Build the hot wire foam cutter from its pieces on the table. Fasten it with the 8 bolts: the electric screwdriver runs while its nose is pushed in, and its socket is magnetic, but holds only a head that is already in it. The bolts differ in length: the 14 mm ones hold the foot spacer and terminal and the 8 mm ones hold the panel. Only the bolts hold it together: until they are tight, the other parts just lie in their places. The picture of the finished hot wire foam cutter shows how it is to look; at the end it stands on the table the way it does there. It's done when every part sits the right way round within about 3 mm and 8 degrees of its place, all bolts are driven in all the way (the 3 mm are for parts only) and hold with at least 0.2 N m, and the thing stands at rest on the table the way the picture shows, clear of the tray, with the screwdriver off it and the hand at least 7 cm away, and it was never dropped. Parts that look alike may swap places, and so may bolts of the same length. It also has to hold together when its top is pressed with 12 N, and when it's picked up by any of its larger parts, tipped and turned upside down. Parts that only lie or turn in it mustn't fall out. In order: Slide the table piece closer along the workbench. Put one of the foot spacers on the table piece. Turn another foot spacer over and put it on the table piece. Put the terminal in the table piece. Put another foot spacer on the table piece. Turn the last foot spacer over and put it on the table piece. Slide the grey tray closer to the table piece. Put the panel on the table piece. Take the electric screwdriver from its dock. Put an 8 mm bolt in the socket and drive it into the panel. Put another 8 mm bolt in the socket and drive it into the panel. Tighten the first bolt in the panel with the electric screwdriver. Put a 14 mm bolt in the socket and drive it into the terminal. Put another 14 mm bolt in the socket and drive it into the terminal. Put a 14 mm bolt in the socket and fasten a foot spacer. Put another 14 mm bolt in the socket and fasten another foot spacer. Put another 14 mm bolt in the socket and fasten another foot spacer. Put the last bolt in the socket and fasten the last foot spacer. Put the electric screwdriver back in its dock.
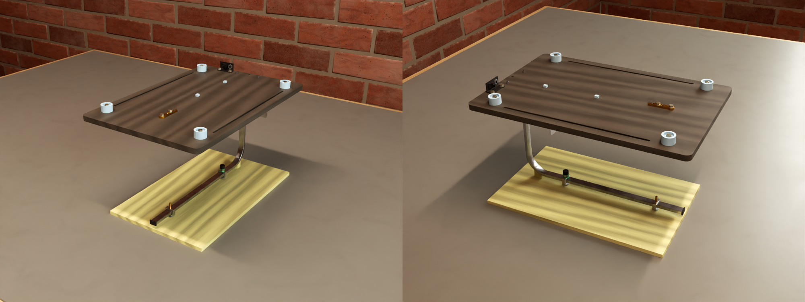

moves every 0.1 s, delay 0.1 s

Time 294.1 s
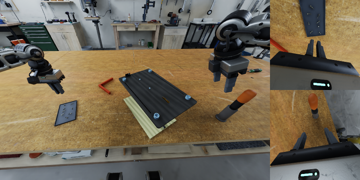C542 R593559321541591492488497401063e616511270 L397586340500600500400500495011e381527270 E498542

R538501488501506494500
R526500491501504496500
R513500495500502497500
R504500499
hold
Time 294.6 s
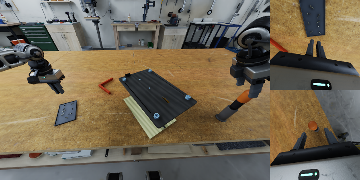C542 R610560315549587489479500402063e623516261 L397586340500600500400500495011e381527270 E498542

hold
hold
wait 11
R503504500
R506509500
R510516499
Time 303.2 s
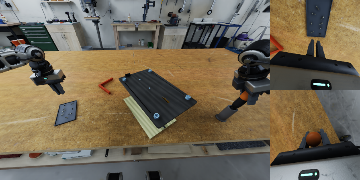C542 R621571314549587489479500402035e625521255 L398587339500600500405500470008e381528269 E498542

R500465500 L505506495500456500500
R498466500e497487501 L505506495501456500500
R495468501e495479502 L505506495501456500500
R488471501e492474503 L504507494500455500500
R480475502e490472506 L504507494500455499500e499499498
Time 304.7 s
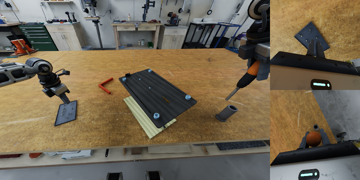C542 R606543316549586489478500402035e617502262 L406597331500600500592500461008e378531265 E498542

L505506495500457500500
L504506495500460500500
L503504496500469500500
L502503498500480500500
L501501499500490500500
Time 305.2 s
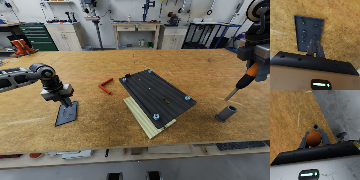C542 R606544316549586489478500402035e618503262 L408601328500600500595500532008e378532264 E498542

hold
hold
hold
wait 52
L500501500
L500506499
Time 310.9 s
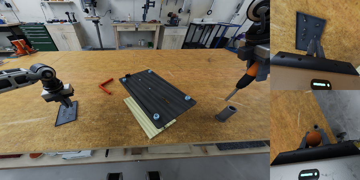C542 R606544316549586489478500402035e618503262 L408602328500600500592500540008e378533264 E498542

L500511498
L500515498
L500515498
L500513499
L500511500
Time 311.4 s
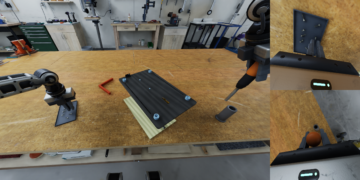C542 R606544316549586489478500402035e618503262 L408608327500600500592500540008e378534264 E498542

L500508500
L500505500
hold
L500501500500500500492
hold
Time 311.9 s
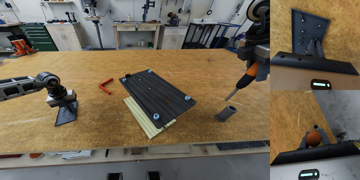C542 R606544316549586489478500402035e617503262 L408611328500600500592500540008e378536265 E498542

hold
hold
hold
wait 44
R499499500
R492496501500496502500 L500497500
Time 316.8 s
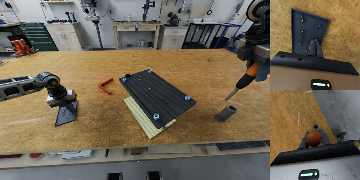C542 R606544316549586489478500402035e617503262 L408611328500600500592500540001e378536265 E498542

R483492502499490503500 L500492500
R470487504498483505500 L502482500501502499500e497491496
R459483506497477508500 L504473500502504497500
R453481507498474508500e486485507 L510464501504508494500
R451481507498472508500 L517458501506512491500
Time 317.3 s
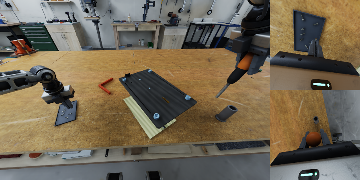C542 R592538318542591499507496400035e615499263 L409601328503600502593497536001e377532263 E498542

R451481507499471507500 L521454501509514489500
R451480507500471506500 L524453501510516488500
R450481507501471505500e483484509 L525453501511517488500
R450482508501470504500 L524453501512516488500
R450484508502470503500 L525454501513516489500
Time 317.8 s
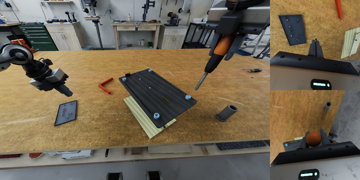C542 R565527322528594518557498418035e607491268 L421576328525596516596474506001e374528256 E498542

R448488507503471502500 L527456501513516490500
R447491507504471501500e479489512 L534466501514515490500e499494497
R447493507505471500500 L541478500515514490500
R447494507506471499500 L548488499516514491500
R447495508506471499500 L552495498517514491500
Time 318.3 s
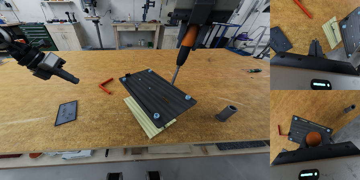C542 R537522326512593535591503459035e596485275 L440558328548583529587460472001e374526254 E498542

R448495508507472498500e476494512 L554497499518513492500
R450494507508473497500 L554497499518512492500
R459494505507478497500 L554497499518512492500
R471496504505484498500 L554497499519511493500e508503519
R485497503503492499500 L554498499520510493500
